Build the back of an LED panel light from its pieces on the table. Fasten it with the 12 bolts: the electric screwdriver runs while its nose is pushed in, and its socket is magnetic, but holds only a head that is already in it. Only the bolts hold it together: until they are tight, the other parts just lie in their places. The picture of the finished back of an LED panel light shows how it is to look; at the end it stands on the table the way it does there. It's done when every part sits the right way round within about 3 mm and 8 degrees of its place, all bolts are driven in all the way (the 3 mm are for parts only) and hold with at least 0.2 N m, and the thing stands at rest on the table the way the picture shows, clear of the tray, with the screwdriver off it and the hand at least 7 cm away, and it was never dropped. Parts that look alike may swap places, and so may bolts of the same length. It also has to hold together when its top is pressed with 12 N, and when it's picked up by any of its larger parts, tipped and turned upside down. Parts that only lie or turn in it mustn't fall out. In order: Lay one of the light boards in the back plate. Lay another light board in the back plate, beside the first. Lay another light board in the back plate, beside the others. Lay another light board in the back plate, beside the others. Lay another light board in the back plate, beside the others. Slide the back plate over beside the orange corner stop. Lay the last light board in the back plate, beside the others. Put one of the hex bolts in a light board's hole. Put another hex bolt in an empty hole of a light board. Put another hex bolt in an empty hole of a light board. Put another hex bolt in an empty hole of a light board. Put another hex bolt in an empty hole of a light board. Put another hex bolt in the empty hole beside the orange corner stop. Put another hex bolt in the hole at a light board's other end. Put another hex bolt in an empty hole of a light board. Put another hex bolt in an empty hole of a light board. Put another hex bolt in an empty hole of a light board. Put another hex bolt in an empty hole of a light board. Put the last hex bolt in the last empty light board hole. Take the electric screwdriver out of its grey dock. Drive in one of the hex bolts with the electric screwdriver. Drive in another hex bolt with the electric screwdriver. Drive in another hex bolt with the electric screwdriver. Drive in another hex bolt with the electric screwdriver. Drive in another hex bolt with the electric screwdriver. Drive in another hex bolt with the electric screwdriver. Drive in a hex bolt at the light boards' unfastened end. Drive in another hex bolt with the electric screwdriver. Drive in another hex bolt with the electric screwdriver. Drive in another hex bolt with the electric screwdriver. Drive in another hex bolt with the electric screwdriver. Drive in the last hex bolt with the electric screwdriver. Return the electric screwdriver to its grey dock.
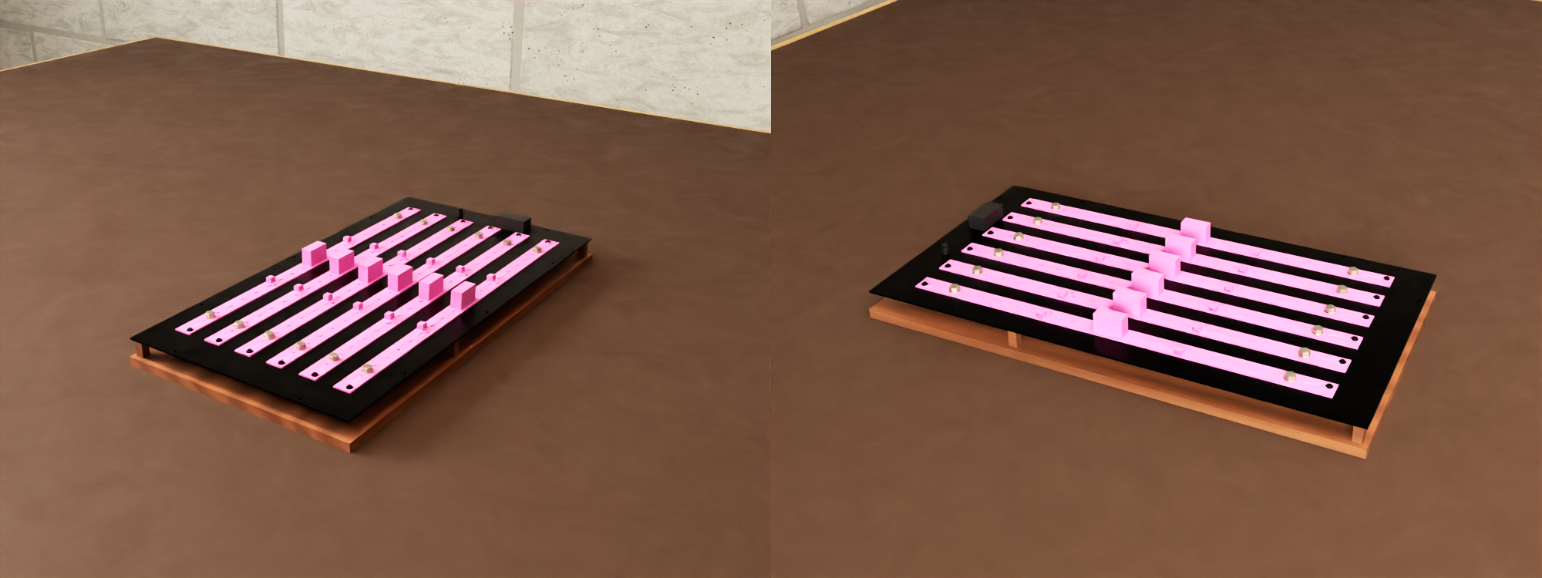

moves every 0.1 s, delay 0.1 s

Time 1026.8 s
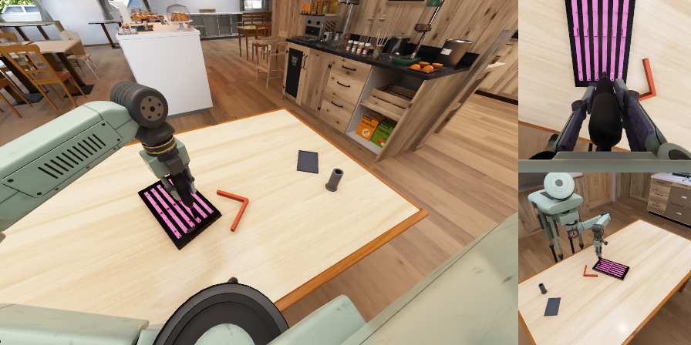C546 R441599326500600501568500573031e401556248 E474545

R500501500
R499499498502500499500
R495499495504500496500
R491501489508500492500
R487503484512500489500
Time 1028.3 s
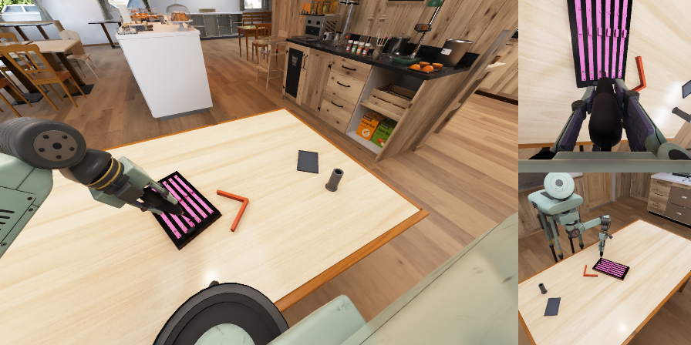C546 R434597316516597519566475571031e400567227 E474545

R516495511487500513500
R509497507492500508500
R504498503
hold
R500500500500500500500
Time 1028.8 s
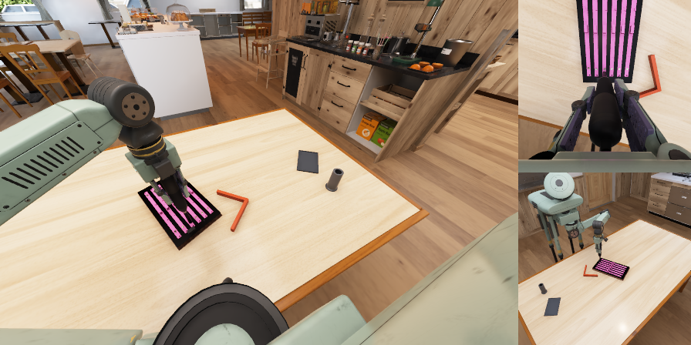C546 R440596320500600501568499573031e401554240 E474545

hold
R500499500
hold
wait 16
R499499501
R498500503
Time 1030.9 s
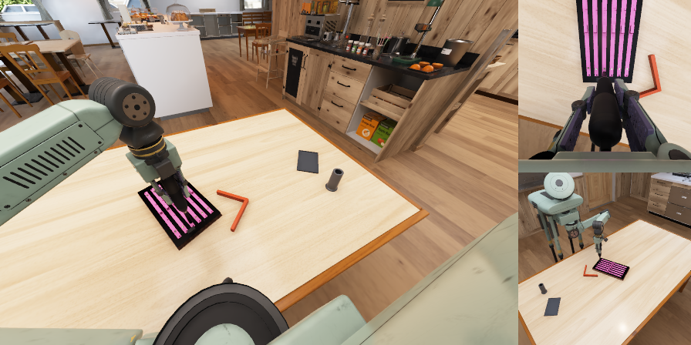C546 R440596320500600501568499573031e402554240 E474545

R497500505
R497500505
R497499503
R497499502
hold
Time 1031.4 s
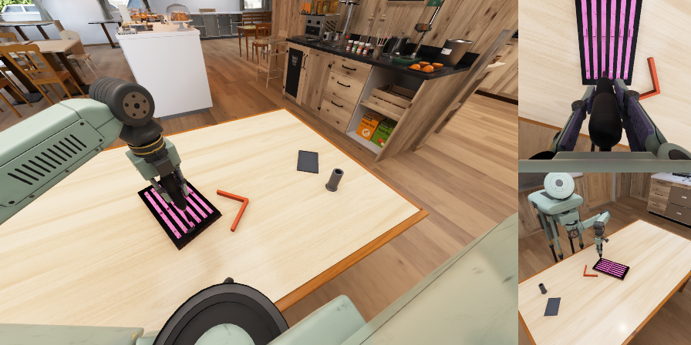C546 R438596322500600501568499573031e401554242 E474545

hold
hold
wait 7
R500500500
R501500500
R501501500
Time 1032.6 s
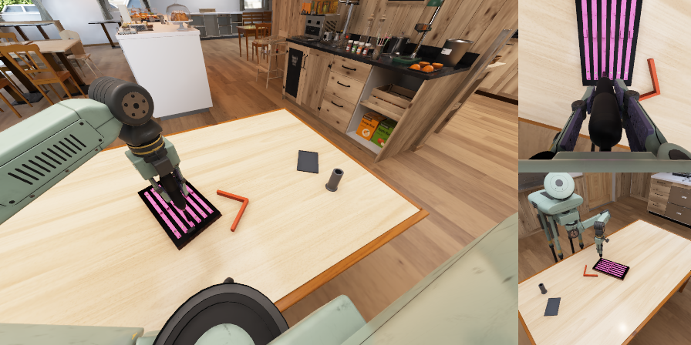C546 R438596322500600501568499573031e401555242 E474545

hold
R500501499
hold
hold
R500500500
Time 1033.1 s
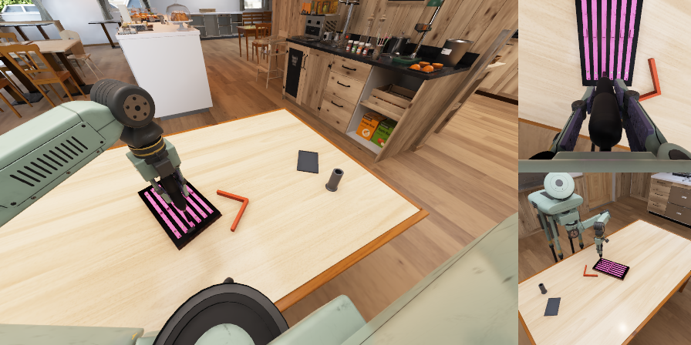C546 R438597322500600501568499573031e401555241 E474545

hold
hold
hold
hold
hold
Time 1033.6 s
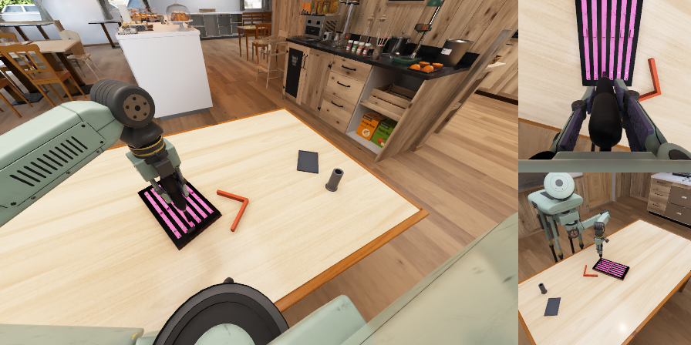C546 R438597322500600501568499573031e401555241 E474545

hold
hold
hold
hold
R500500499
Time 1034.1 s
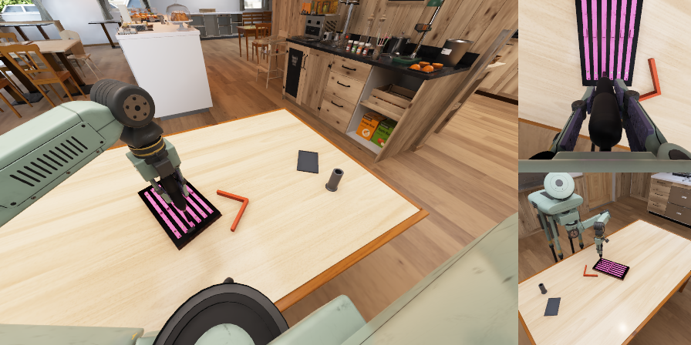C546 R438597322500600501568499573031e401555241 E474545

R499500499
R499500499
hold
R500499499499500500500
hold
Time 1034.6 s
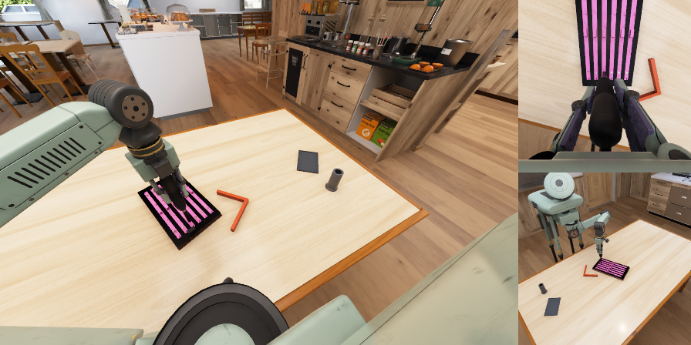C546 R438597322500600501568499573031e401555241 E474545

R500499499
R500499498
hold
R499499499
hold
